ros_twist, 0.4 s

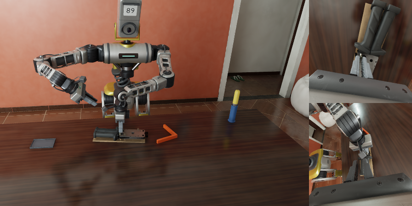R 448 -212 243, -12 74 -66, 97 -4 -23, 16. L 445 -80 69, -1 0 -100, -98 19 1, 8. Base. Camera 1651 -191 823, -87 21 -44, 21 98 5

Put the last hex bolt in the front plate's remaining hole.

right_twist: {linear: {x: 0.000, y: 0.000, z: 0.000}, angular: {x: 0.00, y: 0.00, z: 0.00}}
right_gripper: {position: 0.016}
left_twist: {linear: {x: 0.000, y: -0.001, z: -0.006}, angular: {x: 0.00, y: 0.00, z: 0.00}}
left_gripper: {position: 0.000}
cmd_vel: {linear: {x: 0.000, y: 0.000}, angular: {z: 0.000}}
